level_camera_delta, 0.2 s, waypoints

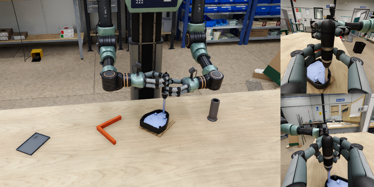R 106 498 940, 100 -1 10, 10 1 -100, 24, tips 0 -21 145, 12 21 147, -12 21 146. L 116 546 942, -97 3 -23, -23 -1 97, 24, tips 0 21 145, 12 -21 145, -12 -20 146. Base. Camera 720, 0 52 85, 100 0 0

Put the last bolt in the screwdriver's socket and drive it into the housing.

R499500500500500500485t500523490i500481493m500481493 L501500501500500500485t500472487i500521492m500524490 B500500500
